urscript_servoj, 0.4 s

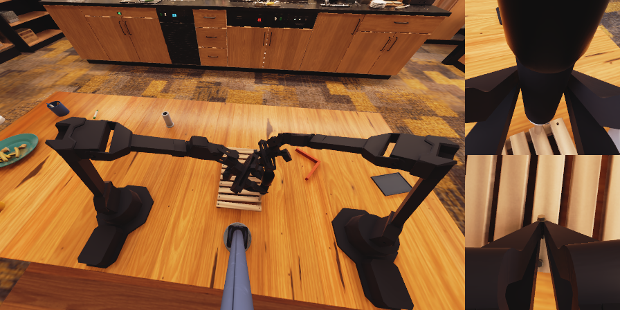R joints 51 21 100 30 45 111, 302 -50 49, -10 45 -89, 98 19 -1, 2. L joints 69 17 101 82 37 77, 146 -82 164, -31 -84 -45, -94 35 -1, 29. Camera -87 8 659, 58 6 -81, 11 -99 0
servoj([0.8979, 0.3696, 1.7509, 0.5317, 0.7771, 1.9357]) # right
rq_move(248) # right
servoj([1.1983, 0.2971, 1.7657, 1.4356, 0.6432, 1.3489]) # left
rq_move(141) # left

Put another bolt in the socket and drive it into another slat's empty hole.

servoj([0.9007, 0.3709, 1.7541, 0.5342, 0.7716, 1.9342]) # right
rq_move(255) # right
servoj([1.1983, 0.2989, 1.7656, 1.4364, 0.6431, 1.3476]) # left
rq_move(160) # left
